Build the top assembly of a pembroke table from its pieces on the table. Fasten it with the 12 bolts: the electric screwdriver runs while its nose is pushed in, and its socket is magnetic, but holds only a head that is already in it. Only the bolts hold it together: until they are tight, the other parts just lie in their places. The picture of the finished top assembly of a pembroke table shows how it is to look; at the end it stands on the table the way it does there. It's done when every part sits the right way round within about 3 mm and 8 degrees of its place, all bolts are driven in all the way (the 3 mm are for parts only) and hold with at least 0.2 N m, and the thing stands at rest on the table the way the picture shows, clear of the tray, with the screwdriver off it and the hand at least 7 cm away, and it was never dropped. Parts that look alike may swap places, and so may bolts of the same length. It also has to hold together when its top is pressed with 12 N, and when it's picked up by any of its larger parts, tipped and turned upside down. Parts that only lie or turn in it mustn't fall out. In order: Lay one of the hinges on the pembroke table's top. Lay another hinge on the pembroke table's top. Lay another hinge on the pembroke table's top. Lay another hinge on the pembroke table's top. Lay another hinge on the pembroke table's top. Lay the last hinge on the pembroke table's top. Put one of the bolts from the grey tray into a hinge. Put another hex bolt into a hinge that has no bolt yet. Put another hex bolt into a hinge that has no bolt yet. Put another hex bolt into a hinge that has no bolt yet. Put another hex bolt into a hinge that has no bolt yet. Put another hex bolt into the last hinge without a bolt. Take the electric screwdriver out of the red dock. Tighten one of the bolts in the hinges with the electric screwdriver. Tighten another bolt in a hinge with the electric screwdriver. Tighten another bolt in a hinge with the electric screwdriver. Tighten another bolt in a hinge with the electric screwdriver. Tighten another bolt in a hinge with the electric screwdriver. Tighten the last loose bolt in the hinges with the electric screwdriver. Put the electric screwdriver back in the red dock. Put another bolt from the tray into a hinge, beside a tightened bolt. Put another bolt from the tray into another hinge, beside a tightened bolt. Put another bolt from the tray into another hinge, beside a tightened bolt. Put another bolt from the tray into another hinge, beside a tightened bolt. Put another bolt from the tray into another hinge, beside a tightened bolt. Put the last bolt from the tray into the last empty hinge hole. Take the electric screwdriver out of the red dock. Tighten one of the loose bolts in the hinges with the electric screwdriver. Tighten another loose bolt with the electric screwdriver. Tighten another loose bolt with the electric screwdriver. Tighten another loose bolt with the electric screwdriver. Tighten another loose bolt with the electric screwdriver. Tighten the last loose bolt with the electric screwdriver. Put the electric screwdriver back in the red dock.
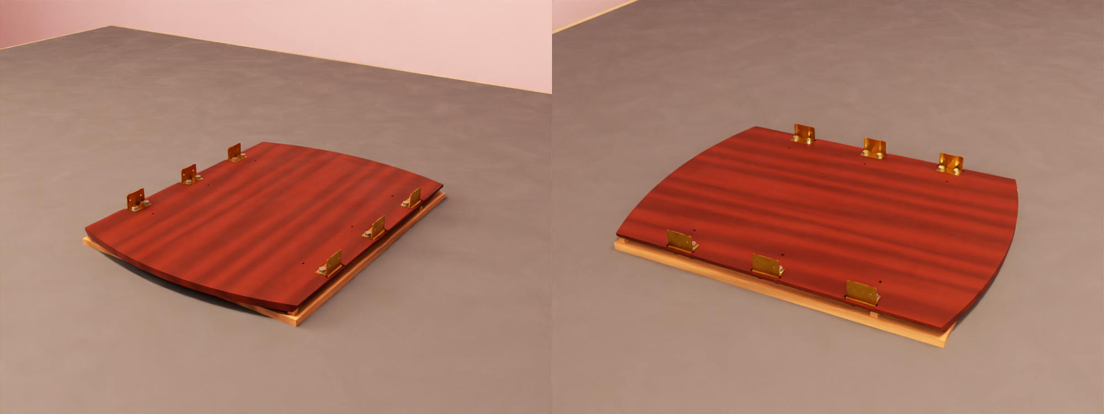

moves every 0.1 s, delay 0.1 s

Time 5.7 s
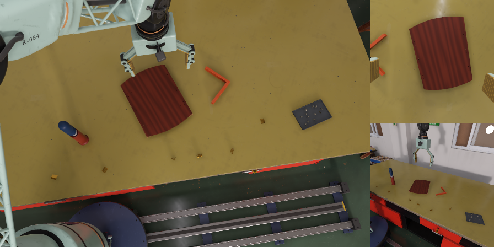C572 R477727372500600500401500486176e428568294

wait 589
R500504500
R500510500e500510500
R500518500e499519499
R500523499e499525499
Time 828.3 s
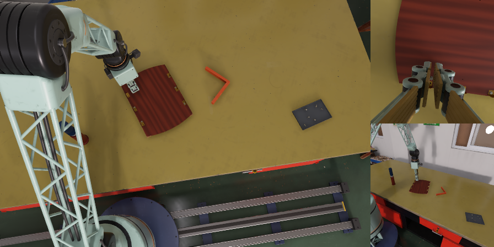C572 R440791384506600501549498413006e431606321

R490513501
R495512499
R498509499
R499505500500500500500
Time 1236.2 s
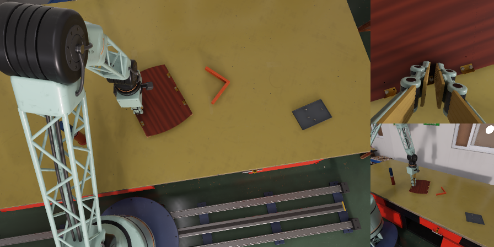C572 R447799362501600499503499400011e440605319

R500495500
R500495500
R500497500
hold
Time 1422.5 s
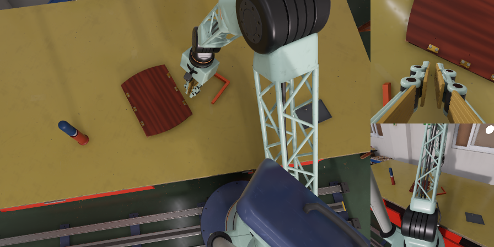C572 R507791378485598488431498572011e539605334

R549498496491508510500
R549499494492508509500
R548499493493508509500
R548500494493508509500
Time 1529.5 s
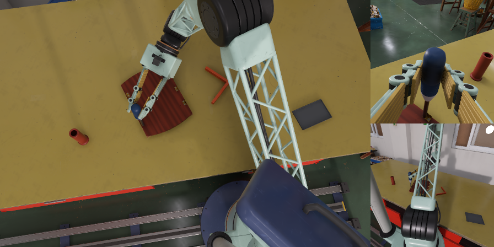C572 R453760347453546425415499553035e523624350

R514501507498500504500
R518503510495500508500
R520504511494500510500
R520506511493499511500
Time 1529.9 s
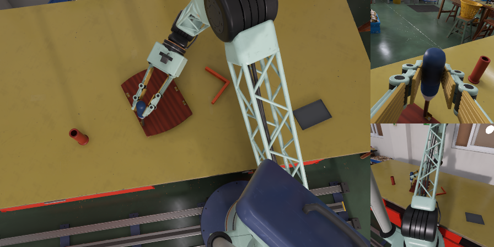C572 R458760349449539423416494553035e527628356

R519506510494498510500
R517506509494498510500
R514506507495499509500
R510504505496499507500
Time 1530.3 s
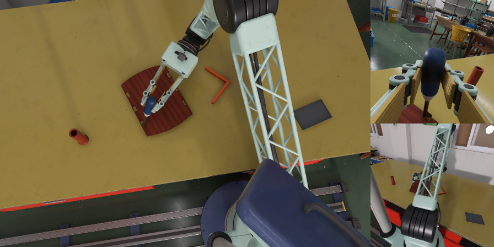C572 R466762354443521420418484554035e533640368

R506502502497499505500
hold
R500499499
R500497500
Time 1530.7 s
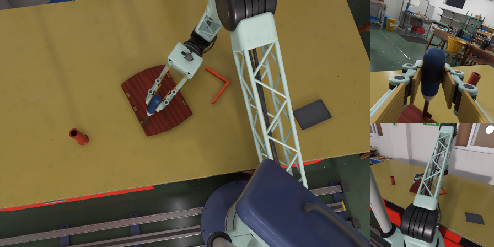C572 R469763355442513419419479555035e534646374

R501496500
R501496500
R501496501
R499494502500500500500
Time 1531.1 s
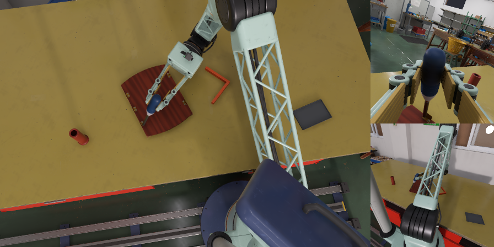C572 R469762355443513419419480554035e534645373

R496493503501500498500
R488492504503500494500
R481492506505500491500
R473492507507500488500
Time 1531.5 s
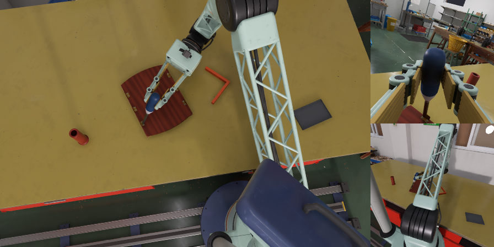C572 R467760356443516419418482554035e534642371

R469493508508500486500
R468494509508501486500
R469495509508502487500
R475496507507502490500
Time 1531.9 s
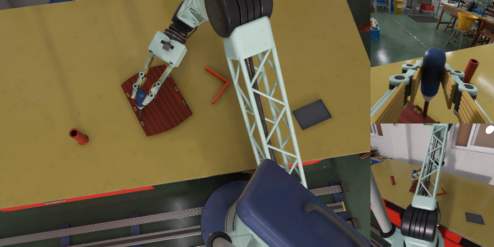C572 R455757360450536421414494551035e526633361

R482497504505502493500
R490500502
R494501500501501499500
R497501499
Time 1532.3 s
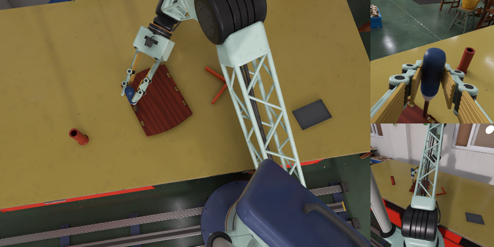C572 R447756362454547425415500552035e522629355

R498500499
hold
R500500500
hold
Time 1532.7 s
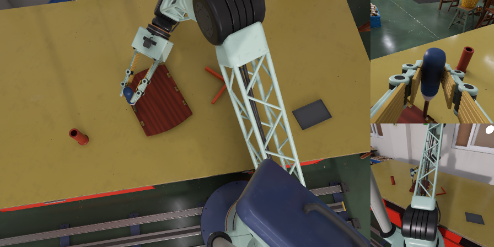C572 R445757362454547425415500552035e521629354

hold
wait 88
R499500503
R497500505
R497501506
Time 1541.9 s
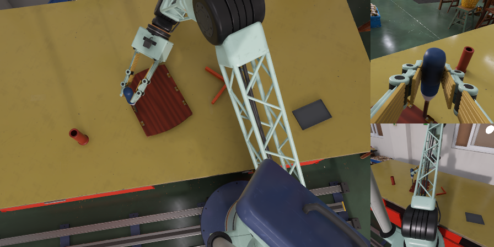C572 R445757362454548425415500552035e521630355

R497501504
hold
R500500500
R501500500
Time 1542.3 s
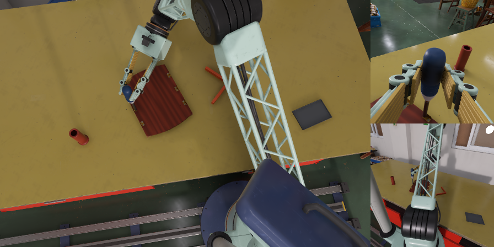C572 R444758364454547425415500552035e520631356

R500501501
hold
R500500500
R500500500500500501500
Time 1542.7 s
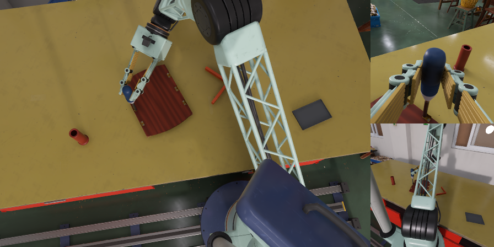C572 R444758364454547425415500552035e520632356

hold
hold
R499499500
R500499499
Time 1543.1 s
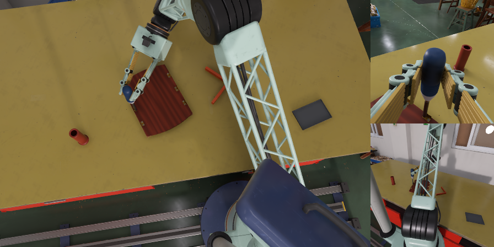C572 R444758364454547425415500552035e520632356

hold
R501499499
R501499500
hold
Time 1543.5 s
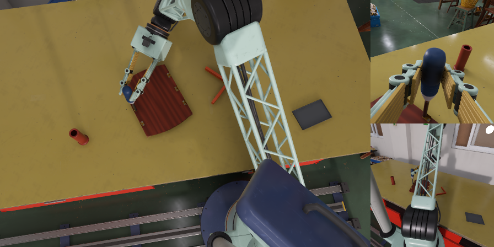C572 R444758364454547425415500552035e520631356

R500500501
hold
hold
hold
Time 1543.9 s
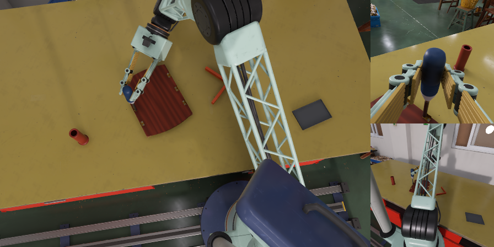C572 R444758364454547425415500552035e520632356

hold
R500499500
hold
hold
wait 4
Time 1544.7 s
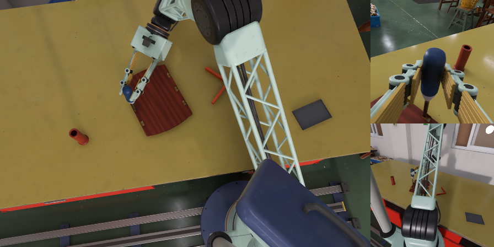C572 R444758364454547425415500552035e520632356

hold
hold
hold
hold
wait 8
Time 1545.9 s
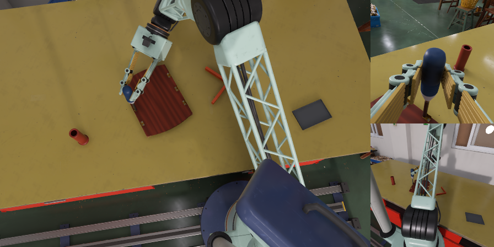C572 R444758364454547425415500552035e520632356

hold
hold
hold
hold
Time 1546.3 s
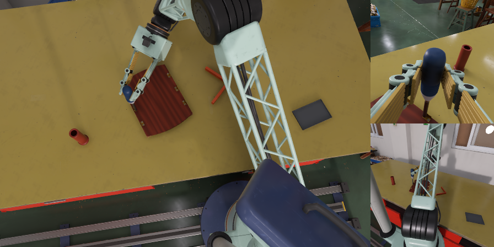C572 R444758364454547425415500552035e520632356

hold
hold
hold
hold
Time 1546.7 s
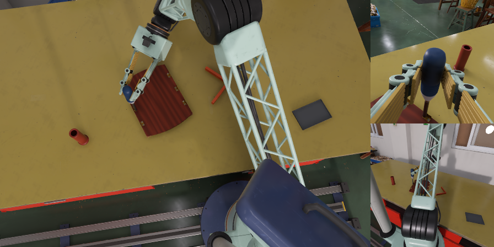C572 R444758364454547425415500552035e520632356

hold
hold
hold
hold
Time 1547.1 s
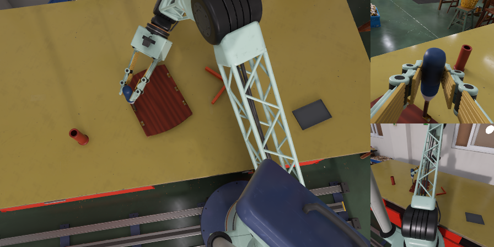C572 R444758364454547425415500552035e520632356

hold
hold
hold
hold
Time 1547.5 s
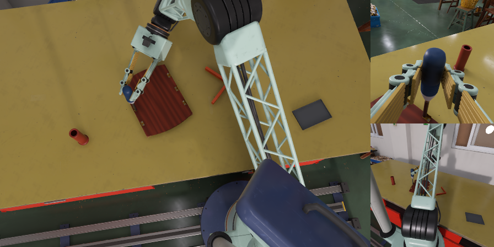C572 R444758364454547425415500552035e520632356

hold
hold
hold
hold
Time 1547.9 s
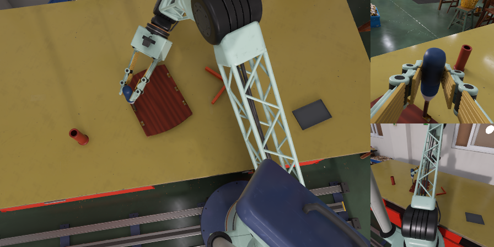C572 R444758364454547425415500552035e520632356

hold
hold
hold
hold
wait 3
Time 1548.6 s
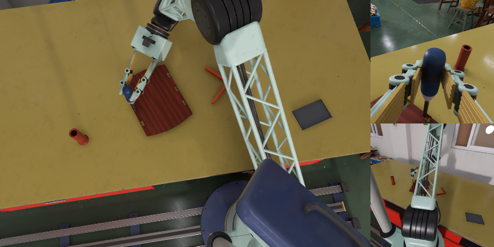C572 R444758364454547425415500552035e520632356

hold
hold
hold
hold
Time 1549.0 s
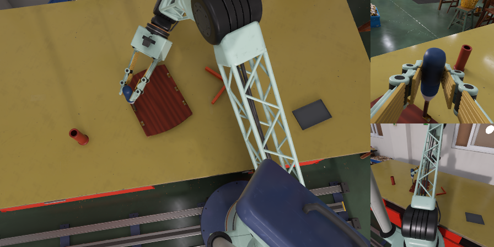C572 R444758364454547425415500552035e520632356

hold
hold
hold
hold
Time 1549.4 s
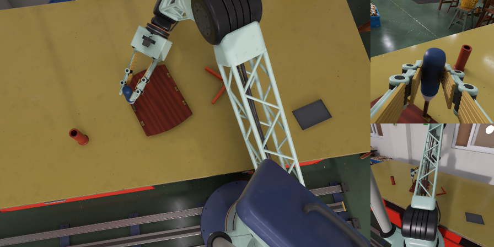C572 R444758364454547425415500552035e520632356

hold
hold
hold
hold
hold
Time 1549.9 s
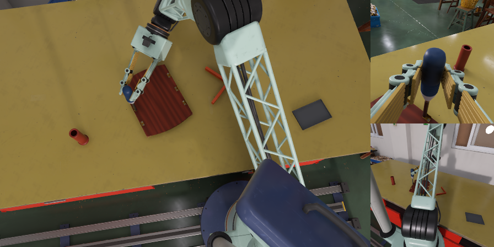C572 R444758364454547425415500552035e520632356

hold
hold
hold
hold
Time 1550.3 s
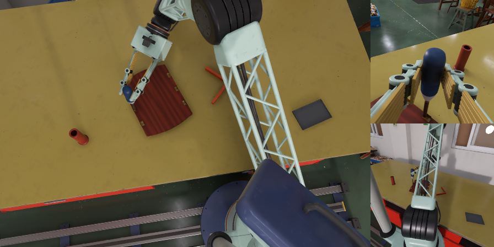C572 R444758364454547425415500552035e520632356

hold
hold
R500499500
hold
